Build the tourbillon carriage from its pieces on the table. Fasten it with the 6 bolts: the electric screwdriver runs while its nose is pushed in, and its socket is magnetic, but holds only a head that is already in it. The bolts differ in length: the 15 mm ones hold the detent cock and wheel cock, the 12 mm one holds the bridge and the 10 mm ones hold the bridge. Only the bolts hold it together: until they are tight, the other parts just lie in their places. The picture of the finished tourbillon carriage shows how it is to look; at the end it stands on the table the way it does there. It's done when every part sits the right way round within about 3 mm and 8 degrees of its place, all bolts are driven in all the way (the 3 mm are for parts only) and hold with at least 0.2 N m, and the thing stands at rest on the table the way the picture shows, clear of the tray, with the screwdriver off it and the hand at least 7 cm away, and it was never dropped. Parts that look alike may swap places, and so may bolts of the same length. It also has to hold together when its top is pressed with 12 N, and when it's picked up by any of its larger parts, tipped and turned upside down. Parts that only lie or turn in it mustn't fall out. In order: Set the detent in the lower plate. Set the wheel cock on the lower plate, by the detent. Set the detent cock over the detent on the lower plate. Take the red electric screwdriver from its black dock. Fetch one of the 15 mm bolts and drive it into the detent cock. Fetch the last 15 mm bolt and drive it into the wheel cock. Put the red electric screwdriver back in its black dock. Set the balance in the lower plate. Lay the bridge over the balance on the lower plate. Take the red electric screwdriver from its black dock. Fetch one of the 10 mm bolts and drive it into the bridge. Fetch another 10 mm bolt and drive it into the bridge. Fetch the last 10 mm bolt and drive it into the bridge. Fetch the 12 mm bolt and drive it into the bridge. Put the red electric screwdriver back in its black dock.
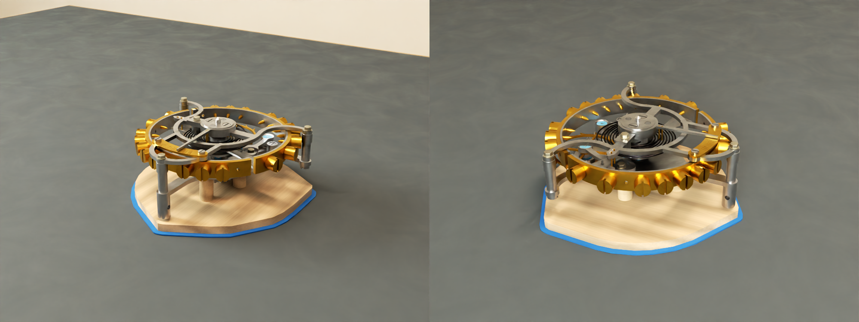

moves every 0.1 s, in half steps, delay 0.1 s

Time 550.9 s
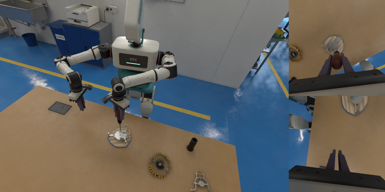C544 R409706426500600500478500402012e366654485 L475695402500600499422500563035e544621431

hold
L500510500
hold
hold
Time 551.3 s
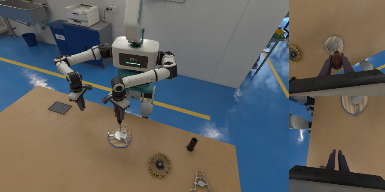C544 R409706426500600500478500402012e366654485 L475695402500600499422500563035e544621431

hold
L500510500
hold
hold
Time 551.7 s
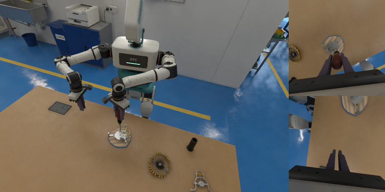C544 R409706426500600500478500402012e366654485 L475695402500600499422500563035e544621431

hold
L500510500
hold
hold
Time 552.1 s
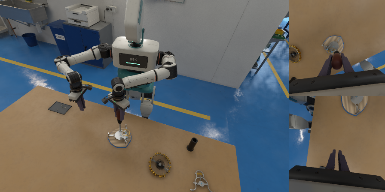C544 R409706426500600500478500402012e366654485 L475695402500600499422500563035e544621431

hold
L500510500
hold
hold
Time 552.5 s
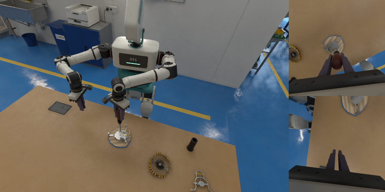C544 R409706426500600500478500402012e366654485 L475695402500600499422500563035e544621431

L500510500
hold
hold
hold
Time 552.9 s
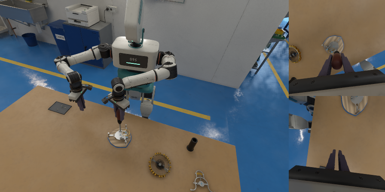C544 R409706426500600500478500402012e366654485 L475696402500600499422500563035e544621431

L500510500
hold
hold
hold
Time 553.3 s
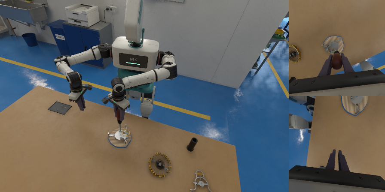C544 R409706426500600500478500402012e366654485 L475696402500600499422500562035e544621431

hold
hold
L500512500
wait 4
L500498500
L500480500
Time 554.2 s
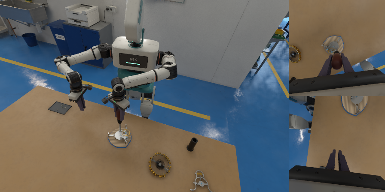C544 R409706426500600500478500402012e366654485 L475695402500600499422500563035e544621431

L502460501
L501438503
L500438504
L501450503
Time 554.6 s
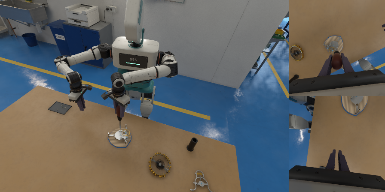C544 R409705426500600500478500402012e366654485 L475685403500600500422500563035e544616432

L503470502
L501486503
hold
hold
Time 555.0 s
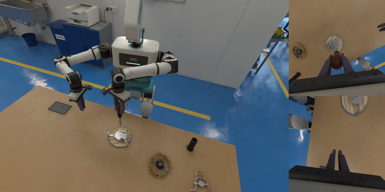C544 R409706426500600500478500402012e366654485 L476681403500600500422500563035e544614433

hold
hold
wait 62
L506484499
L515470498
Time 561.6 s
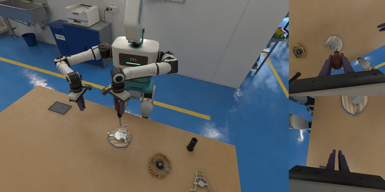C544 R409706426500600500478500402012e366654485 L476680403500600500422500563035e545614433

L540466492
L565470486
L583476483
L593480482
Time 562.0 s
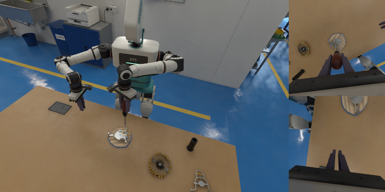C544 R409706426500600500478500402012e366654485 L489673400499600499422500563035e556611434

L598486483e578492510
L598488483
L597490484
L595490483
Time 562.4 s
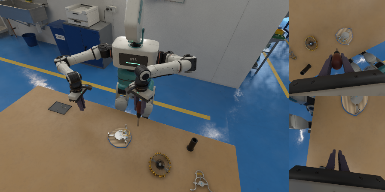C544 R409706426500600500478500402012e366654485 L508671397499600499422500563035e570610436

L595490483
L593488482
L593490482
L594492480e553504525
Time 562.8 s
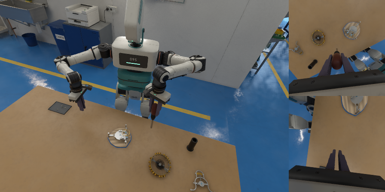C544 R409706426500600500478500402012e366654485 L531669392499600500422500563035e588613441

L596490482
L597488480
L597490480
L596490482
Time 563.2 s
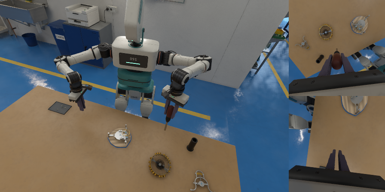C544 R409706426500600500478500402012e366654485 L550667388499600500422500563035e596614445

L596488482
L594488480
L594490480
L593494482e517502515
